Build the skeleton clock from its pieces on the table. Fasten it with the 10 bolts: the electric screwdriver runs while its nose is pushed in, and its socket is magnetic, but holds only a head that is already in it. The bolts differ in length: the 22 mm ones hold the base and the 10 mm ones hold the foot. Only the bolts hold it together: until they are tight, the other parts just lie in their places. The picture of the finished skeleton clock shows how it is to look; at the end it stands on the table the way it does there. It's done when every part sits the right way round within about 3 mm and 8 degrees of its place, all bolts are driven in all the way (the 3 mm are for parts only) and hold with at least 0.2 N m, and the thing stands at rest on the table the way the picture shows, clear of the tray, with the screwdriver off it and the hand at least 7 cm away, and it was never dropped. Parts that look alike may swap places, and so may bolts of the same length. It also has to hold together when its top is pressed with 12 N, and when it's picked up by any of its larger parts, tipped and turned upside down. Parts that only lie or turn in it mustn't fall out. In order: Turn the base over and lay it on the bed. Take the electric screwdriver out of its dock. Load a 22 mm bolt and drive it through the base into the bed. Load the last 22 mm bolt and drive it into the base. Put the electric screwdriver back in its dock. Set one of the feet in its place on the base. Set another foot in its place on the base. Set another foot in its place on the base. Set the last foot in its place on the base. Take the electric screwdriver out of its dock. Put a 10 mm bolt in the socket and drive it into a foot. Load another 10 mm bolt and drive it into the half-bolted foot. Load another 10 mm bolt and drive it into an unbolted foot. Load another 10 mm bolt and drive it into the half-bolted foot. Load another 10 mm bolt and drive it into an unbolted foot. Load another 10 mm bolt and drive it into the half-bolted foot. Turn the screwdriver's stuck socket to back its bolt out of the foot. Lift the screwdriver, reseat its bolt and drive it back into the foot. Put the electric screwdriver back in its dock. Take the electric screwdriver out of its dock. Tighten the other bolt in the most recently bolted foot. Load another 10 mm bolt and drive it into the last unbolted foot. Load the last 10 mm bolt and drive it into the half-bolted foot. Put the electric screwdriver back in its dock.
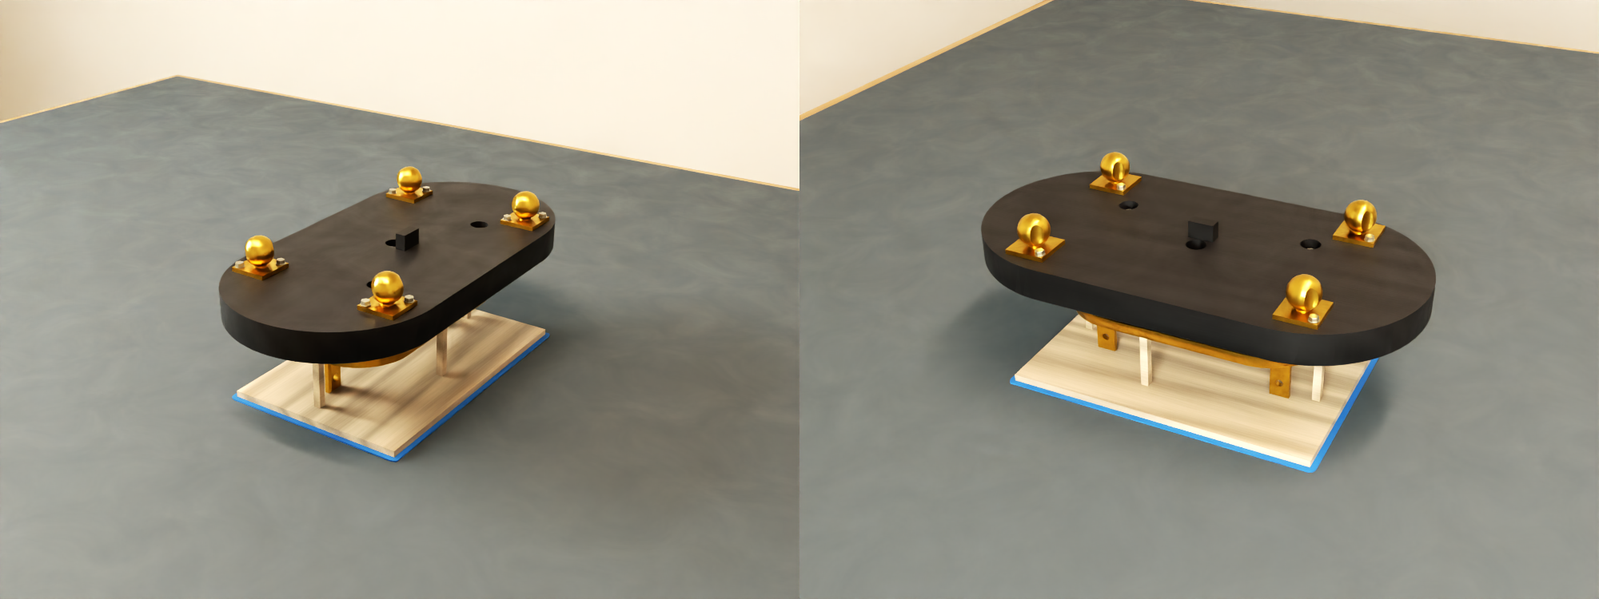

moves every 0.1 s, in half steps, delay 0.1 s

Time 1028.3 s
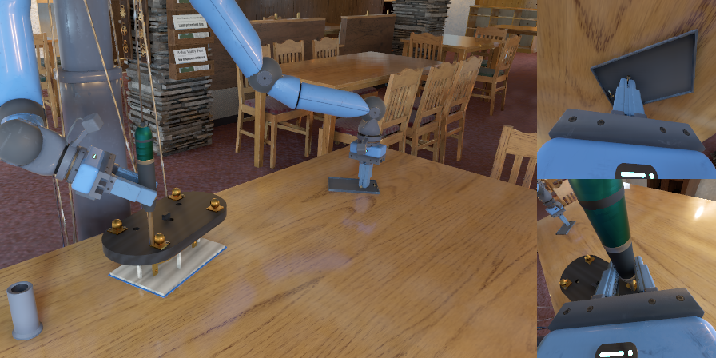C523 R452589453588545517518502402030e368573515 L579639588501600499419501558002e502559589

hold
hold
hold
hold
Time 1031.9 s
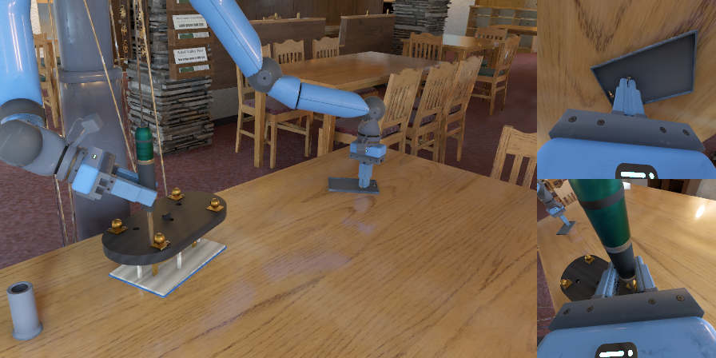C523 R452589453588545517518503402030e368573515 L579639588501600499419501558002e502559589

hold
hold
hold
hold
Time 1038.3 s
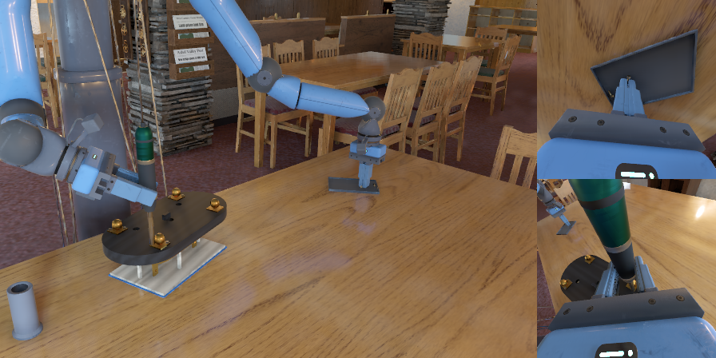C523 R452589453588545517518503402030e368573515 L579639588501600499419501558002e502559589

hold
hold
hold
hold
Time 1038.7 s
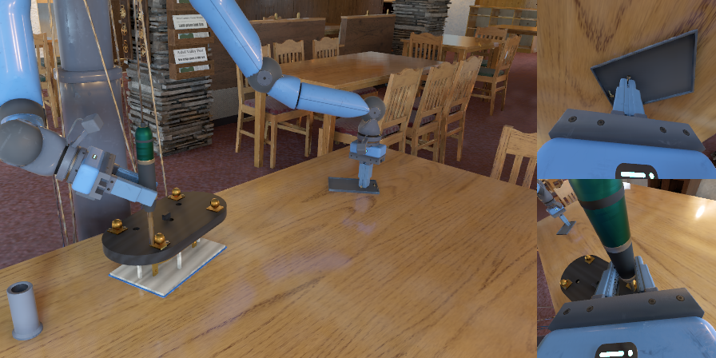C523 R452589453588545517518503402030e368573515 L579639588501600499419501558002e502559589

hold
R501496496
R501494496493500497500
R503494493494496499500
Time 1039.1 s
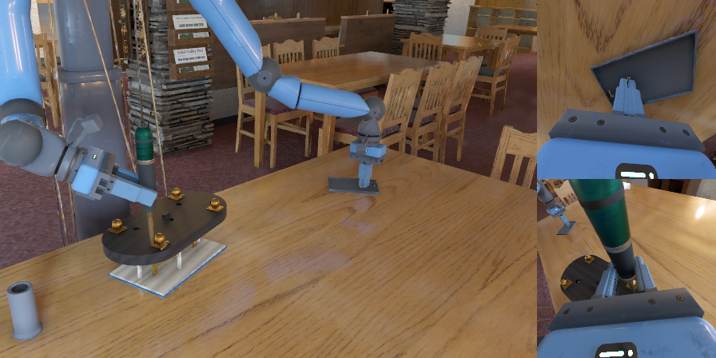C523 R452589453588545517518503402030e368573515 L579639588501600499419501558002e502559589

R503494495494494499500
R501494496493494497500
R499494496493496497500
R499492496493496497500
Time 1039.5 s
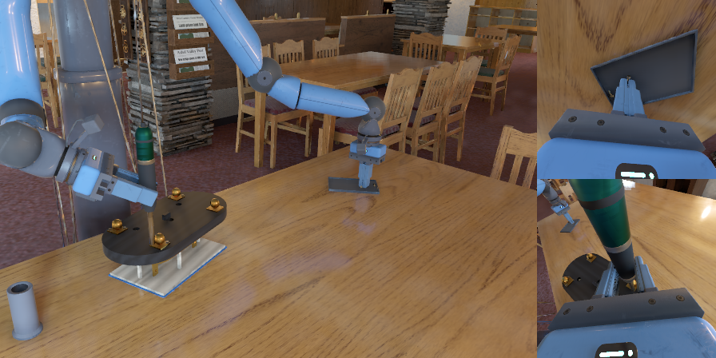C523 R452589453587545522523503403030e369573513 L579639588501600499419501558002e502559589

R503492495494494499500
R503492495494494499500
R501492496493494497500
R501492496493494497500
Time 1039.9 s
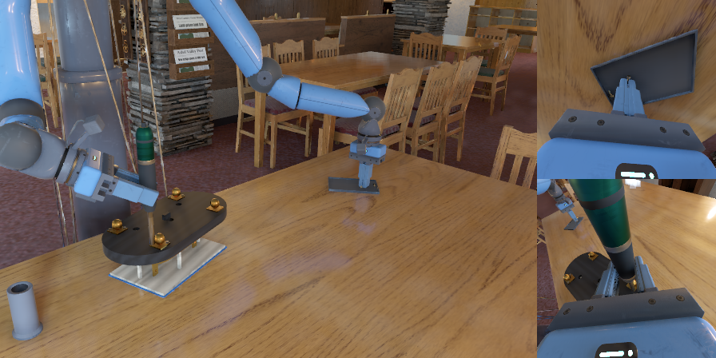C523 R452589453586545525527503404030e370572511 L579639588501600499419501558002e502559589

hold
hold
R501492496493500497500
hold
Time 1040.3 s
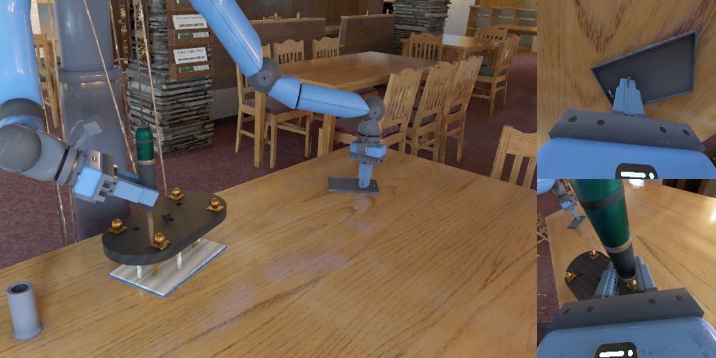C523 R452589453585545528529503404030e371572509 L579639588501600499419501558002e502559589

hold
hold
hold
hold
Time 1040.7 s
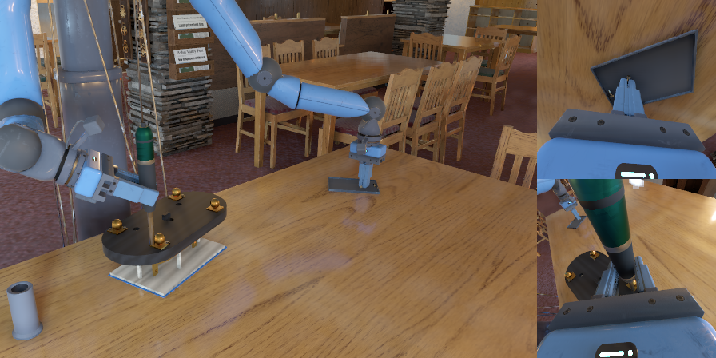C523 R452589453585545528530503405030e371572509 L579639588501600499419501558002e502559589

hold
hold
hold
hold
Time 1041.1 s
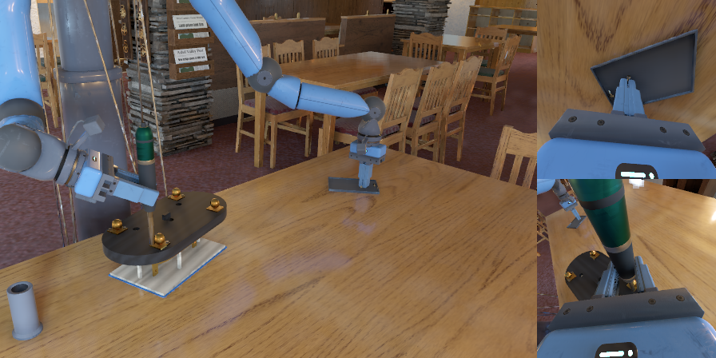C523 R452589453585545528530503405030e371572509 L579639588501600499419501558002e502559589

hold
hold
hold
hold
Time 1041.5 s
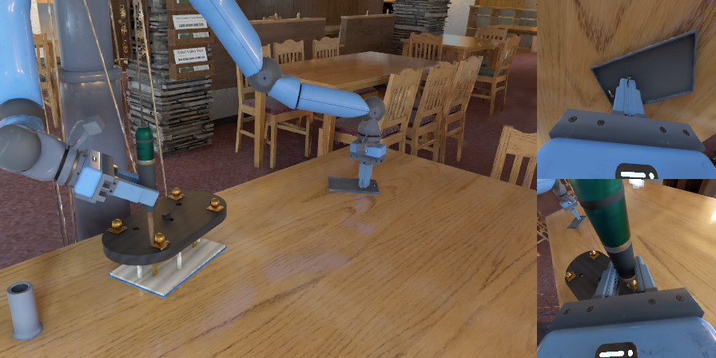C523 R452589453585545528530503405030e371572509 L579639588501600499419501558002e502559589

hold
hold
hold
hold
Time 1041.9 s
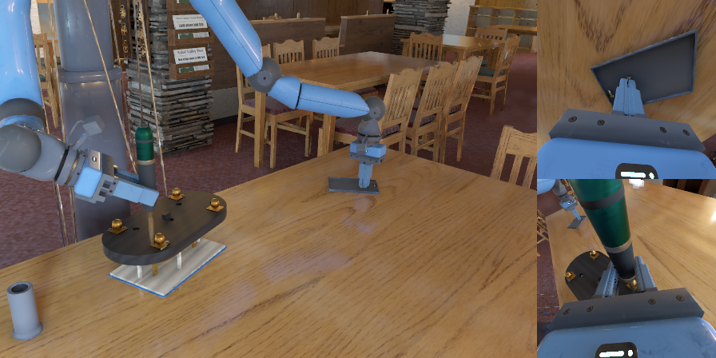C523 R452589453585545528530503405030e371572509 L579639588501600499419501558002e502559589

hold
hold
hold
hold
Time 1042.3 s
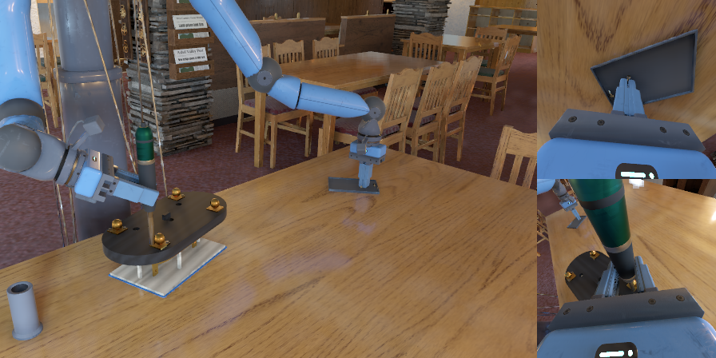C523 R452589453585545528530503405030e371572509 L579639588501600499419501558002e502559589

hold
hold
hold
hold
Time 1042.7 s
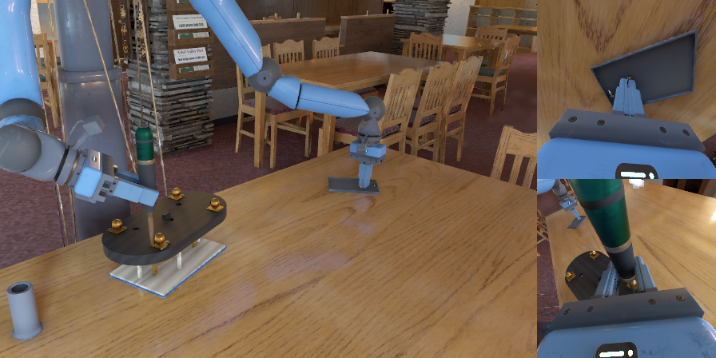C523 R452589453585545528530503405030e371572509 L579639588501600499419501558002e502559589

hold
hold
hold
hold
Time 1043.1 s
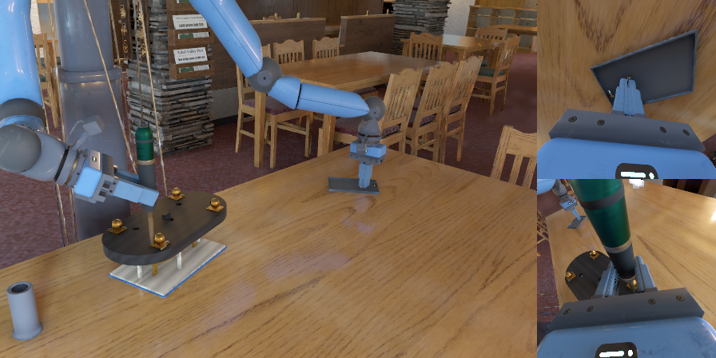C523 R452589453585545528530503405030e371572509 L579639588501600499419501558002e502559589

hold
hold
hold
hold
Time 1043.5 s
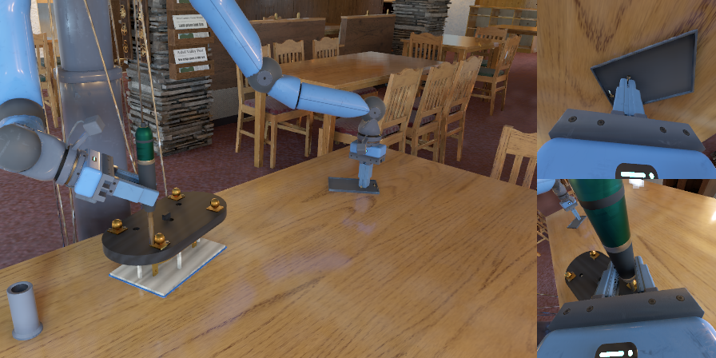C523 R452589453585545528530503405030e371572509 L579639588501600499419501558002e502559589

hold
hold
hold
hold
